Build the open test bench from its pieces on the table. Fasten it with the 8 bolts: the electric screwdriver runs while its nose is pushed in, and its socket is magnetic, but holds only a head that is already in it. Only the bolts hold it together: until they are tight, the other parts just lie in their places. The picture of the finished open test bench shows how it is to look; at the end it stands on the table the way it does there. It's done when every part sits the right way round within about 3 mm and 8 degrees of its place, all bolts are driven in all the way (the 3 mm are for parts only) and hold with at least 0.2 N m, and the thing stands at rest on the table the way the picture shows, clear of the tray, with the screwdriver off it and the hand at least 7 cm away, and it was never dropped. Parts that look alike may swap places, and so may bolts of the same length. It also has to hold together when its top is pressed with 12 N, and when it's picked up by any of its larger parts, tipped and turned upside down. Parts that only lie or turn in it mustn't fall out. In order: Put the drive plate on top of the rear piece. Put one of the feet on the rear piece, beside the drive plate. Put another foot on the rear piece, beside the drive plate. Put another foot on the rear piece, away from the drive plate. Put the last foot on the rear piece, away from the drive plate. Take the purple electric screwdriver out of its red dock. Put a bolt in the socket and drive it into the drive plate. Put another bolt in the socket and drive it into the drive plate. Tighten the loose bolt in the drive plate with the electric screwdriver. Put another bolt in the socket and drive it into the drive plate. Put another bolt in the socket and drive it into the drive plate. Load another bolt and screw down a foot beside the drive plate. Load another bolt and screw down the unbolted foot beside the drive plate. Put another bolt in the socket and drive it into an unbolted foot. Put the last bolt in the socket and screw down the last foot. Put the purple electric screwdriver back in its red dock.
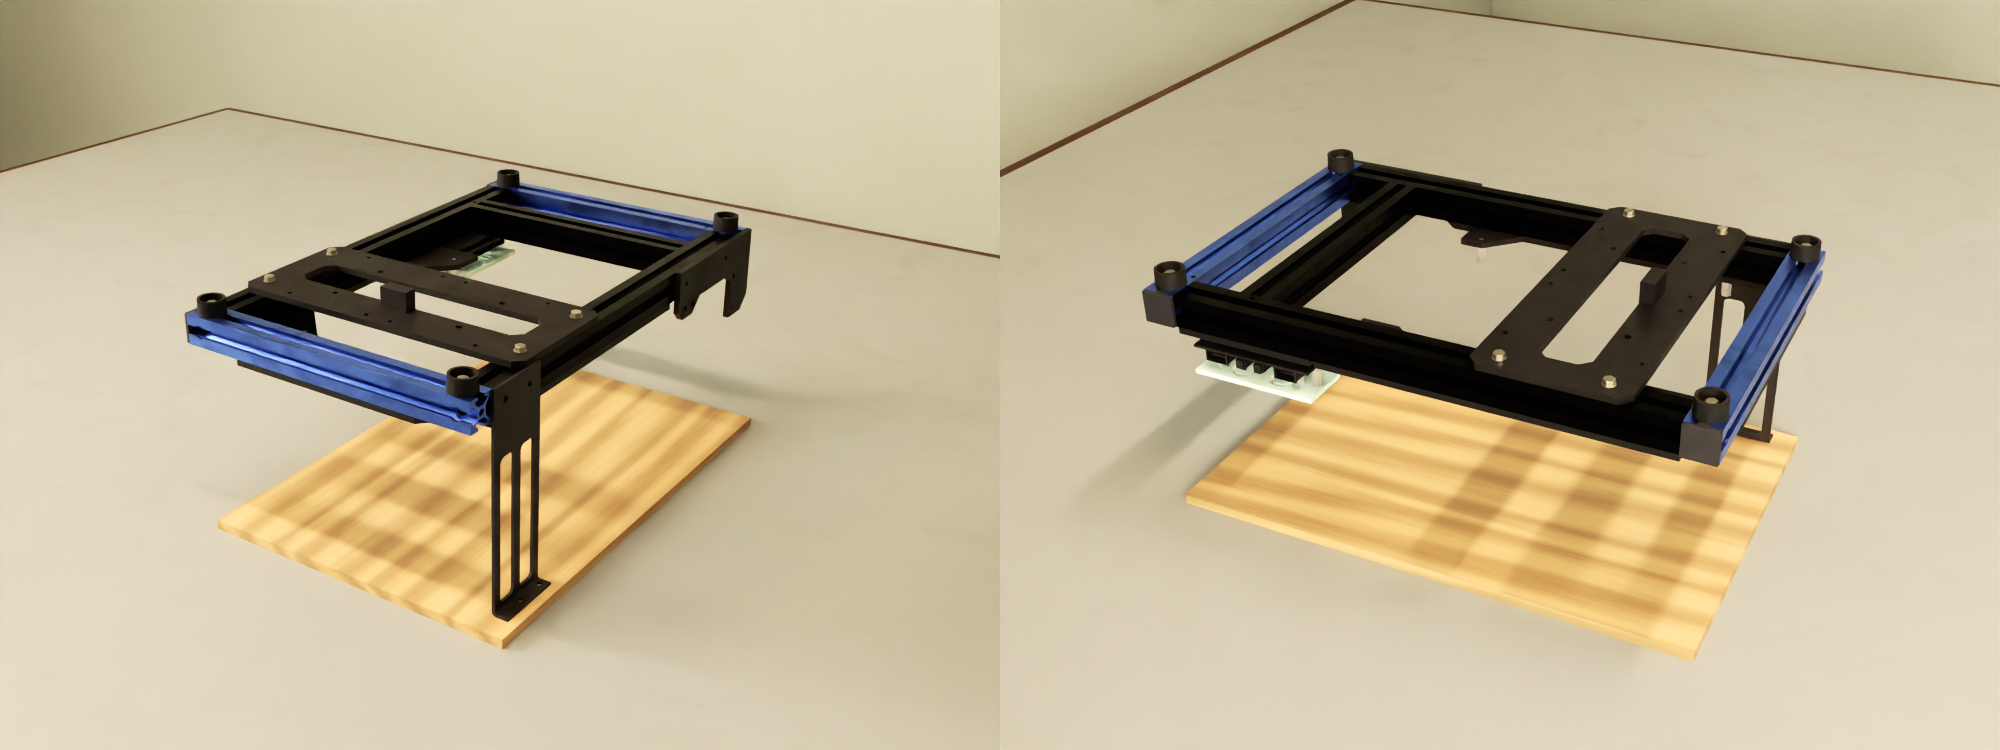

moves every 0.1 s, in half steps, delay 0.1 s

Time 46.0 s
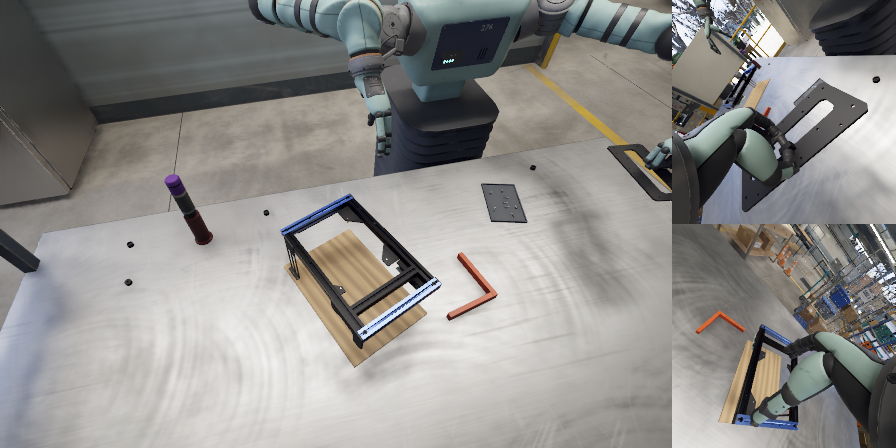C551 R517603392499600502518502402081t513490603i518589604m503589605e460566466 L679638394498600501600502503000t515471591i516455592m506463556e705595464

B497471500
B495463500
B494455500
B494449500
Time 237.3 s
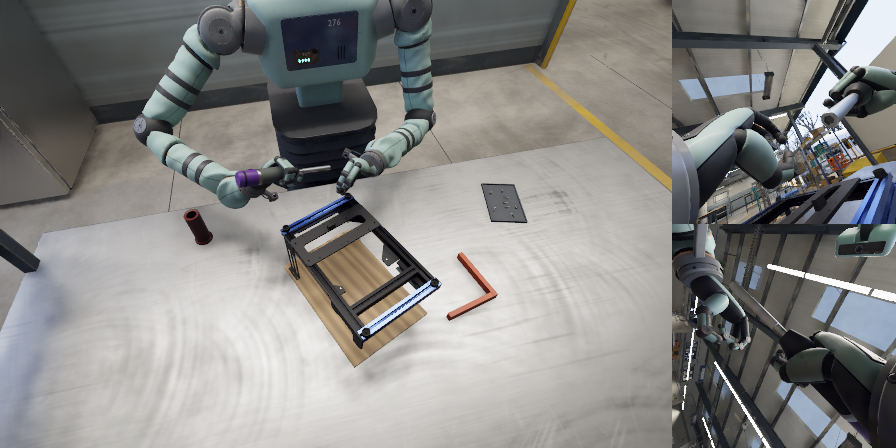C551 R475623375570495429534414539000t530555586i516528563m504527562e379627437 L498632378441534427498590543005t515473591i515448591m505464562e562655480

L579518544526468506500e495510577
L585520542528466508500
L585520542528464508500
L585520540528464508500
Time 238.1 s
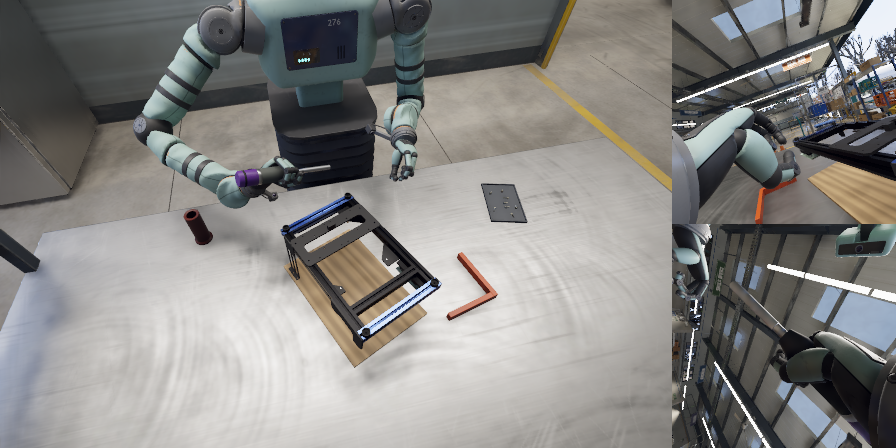C551 R475623375570495429534414539000t530555586i516528563m505527562e379627437 L535642395473560425461564566005t515473591i515448591m505464562e558656508

L587522540528464508500e504496518
Rt498509493 L587520540530464508500e496498511
L585520542530464508500e501498504
Rm500513485 L585520542530464506500e503500497
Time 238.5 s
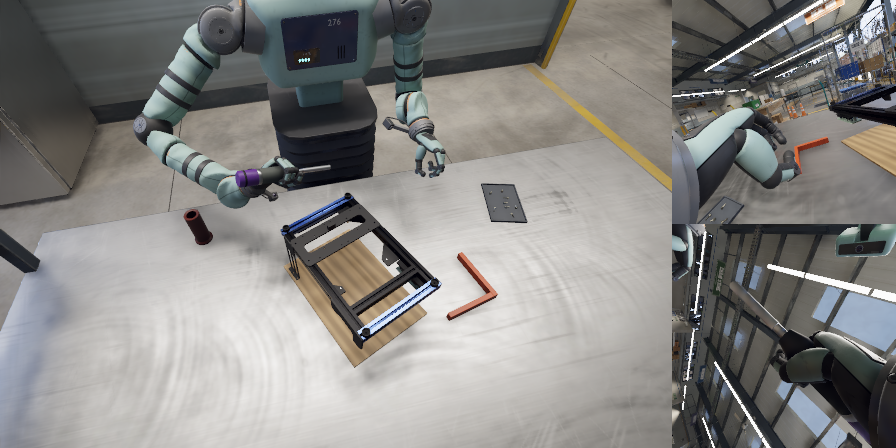C551 R475623375570495429534414539000t530555586i516528563m505527562e379627437 L552647403486573433443549565005t515473591i515448591m505464562e558656513

L587520540530464506500e510502490
L587520540528462508500e502504481
L586520538528462508500e505504474
Rt498508495 L588520538530464508500e509504465
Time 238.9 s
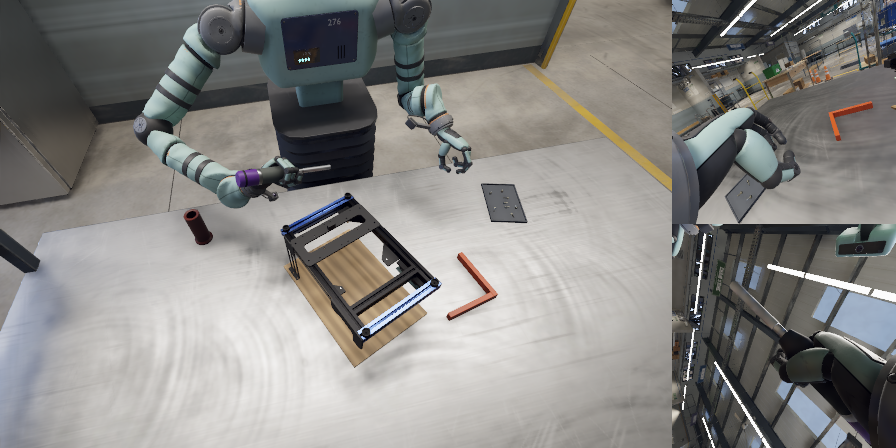C551 R475623375570495429534414539000t531555585i516528563m505527562e379627437 L573653413498587450422530555005t515473591i515448591m505464562e559656513

L588520538530464508500e516502462
L588520538530464508500e516502460
L589520540530464506500
L589520540530464506500e505502450
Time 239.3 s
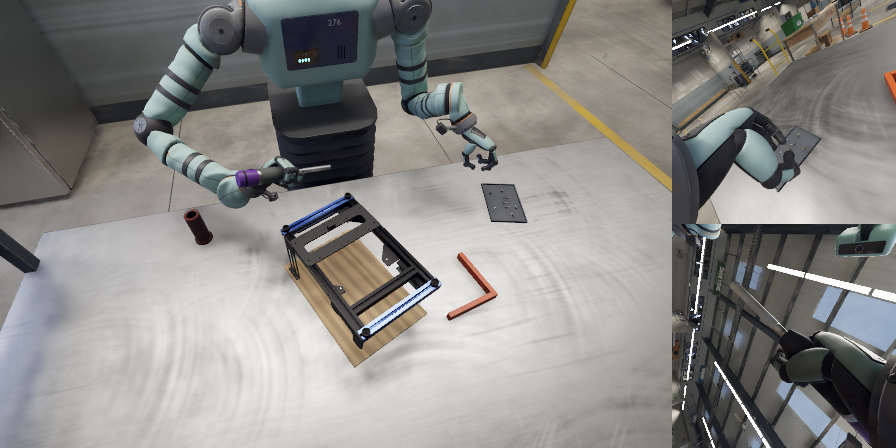C551 R475623375570495429534414539000t531555585i516528563m505527562e379627437 L592658421503596471408514537005t515473591i515448591m505464562e563656506

L584520537528466508500e516498451
L575518532526468506500
L557512526521476503500
L537506518513484501500
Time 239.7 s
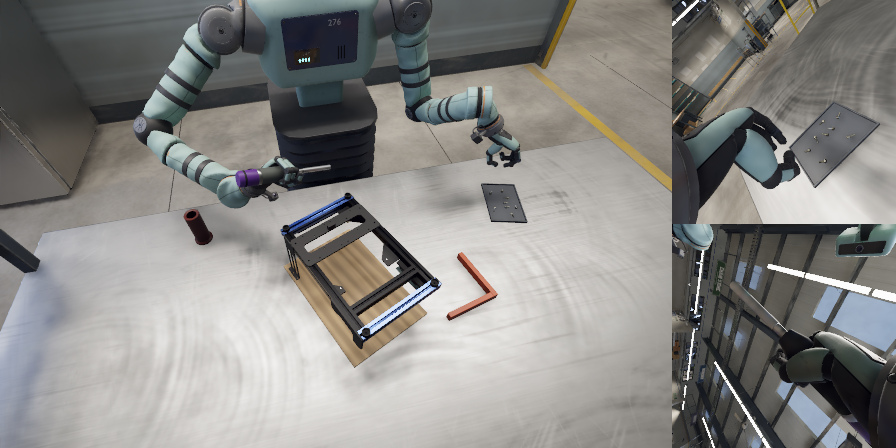C551 R475623375570495429534414539000t531555585i516528563m505527562e379627437 L610663430502600492401503515005t515473591i515448591m505464562e564656496

L519502510506492501500
hold
hold
hold
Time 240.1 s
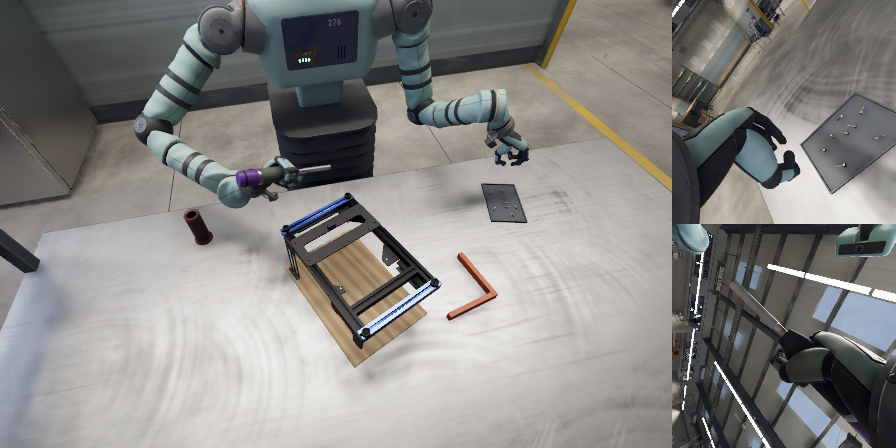C551 R475623375570495429534414539000t531555585i516528563m505527562e379627437 L615664432501600499400501508005t515473591i515448591m505464562e565656493

hold
hold
hold
hold
hold
Rt497508495
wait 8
Rm499513485
hold
hold
hold
hold
hold
Rt498508495
Rm500513485
hold
hold
hold
hold
Ri501508478
hold
hold
hold
hold
hold
hold
hold
Rm500513485
L500500500498508500500
Rt498507495i502508478 L498506500498516500500e523494532
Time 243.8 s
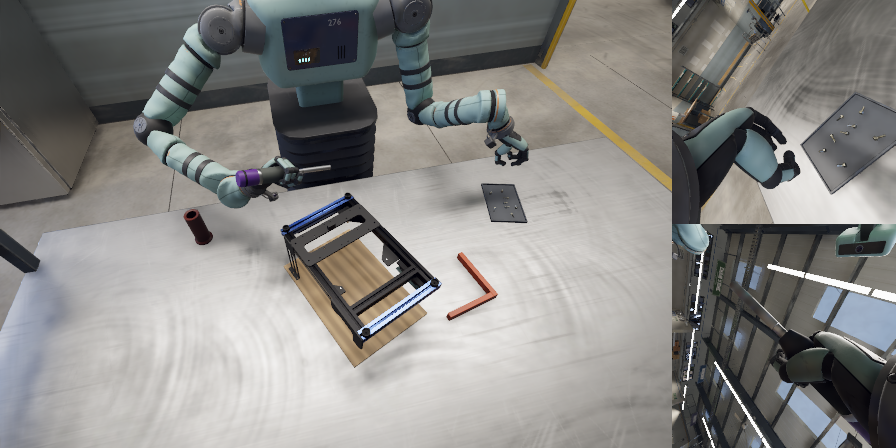C551 R475623375570495429534414539000t531555586i516528563m505527562e379627437 L615664432501600498400501509005t515473591i515448591m505464562e565656493

L498514500496528501500
L500520498494540501500
L498524498492548502500
L497526497493554504500
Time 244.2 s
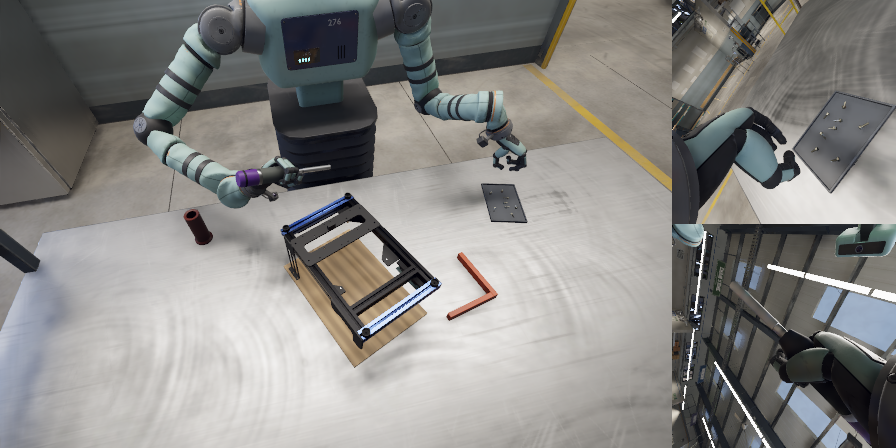C551 R475623375570495429534414539000t531555585i516528563m505527562e379627437 L615668431500600496405501532005t515473591i515448591m505464562e572653503

L497526497493556506500
L499526496493556506500
L499524494493556506500
L499524494493554506500
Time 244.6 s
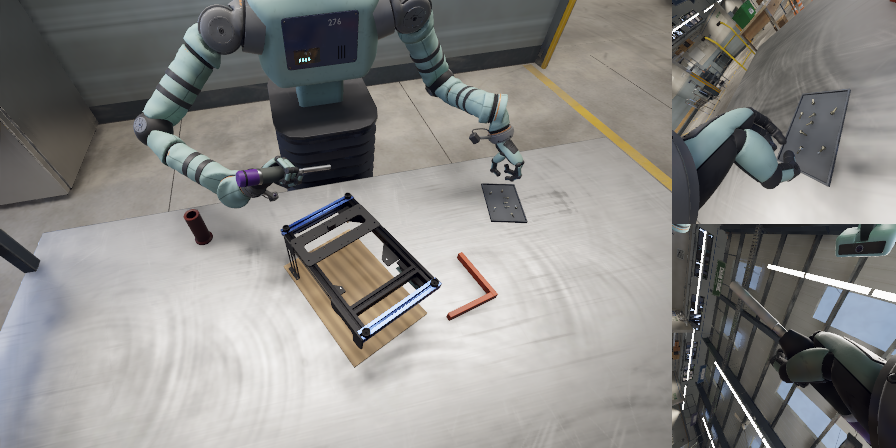C551 R475623375570495429534414539000t531555585i516528563m505527562e379627437 L614675430495600493427501568005t515473591i515448591m505464562e582646517

L499524496493550506500
L500522498494544508500
L498514498495534505500
L498508498497522503500
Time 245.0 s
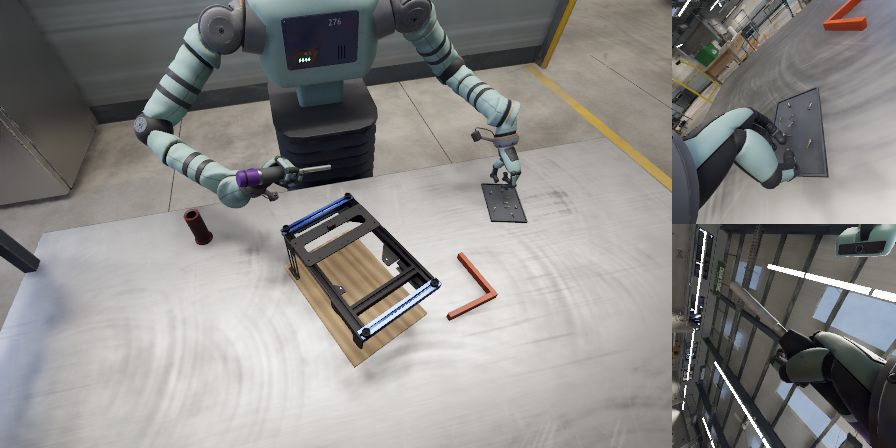C551 R475623375570495429534414539000t531555585i516528563m505527562e379627437 L614680429488599493455501589005t515473591i515448591m505464562e590638523

L500502500498512502500
Rt497508496
hold
hold
